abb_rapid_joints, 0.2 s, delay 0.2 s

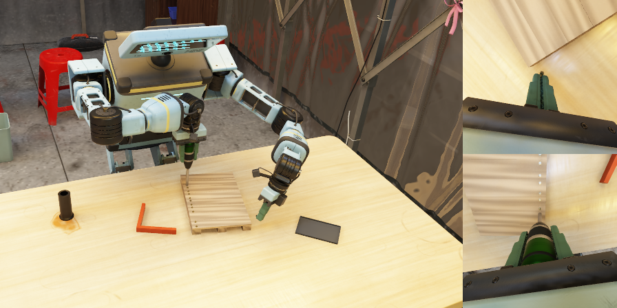R joints 126 6 -91 117 96 -87 110, 327 40 154, 0 0 -100, 1 -100 0, 37. L joints 97 37 -69 76 89 -82 65, 599 205 49, -2 -35 -94, -51 81 -29, 2. Torso joints 367. Base. Camera 1734 -542 1150, -74 40 -54, 42 90 9
T_ROB_R: MoveAbsJ [126.2,6.5,-90.6,116.5,95.5,-87.2,109.5], vmax, fine, tool0;
T_ROB_R: g_MoveTo 37.4;
T_ROB_L: MoveAbsJ [97.5,37.4,-68.7,76.3,88.6,-81.8,65.1], vmax, fine, tool0;
T_ROB_L: g_MoveTo 1.8;
Set_torso [366.8];
Set_base [0.0,0.0,0.0];

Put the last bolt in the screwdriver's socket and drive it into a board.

T_ROB_R: MoveAbsJ [125.9,6.6,-91.0,116.6,95.1,-86.9,109.6], vmax, fine, tool0;
T_ROB_R: g_MoveTo 0.3;
T_ROB_L: MoveAbsJ [87.6,35.8,-60.4,79.2,102.6,-69.0,97.5], vmax, fine, tool0;
T_ROB_L: g_MoveTo 0.0;
Set_base [0.1,0.0,0.0];
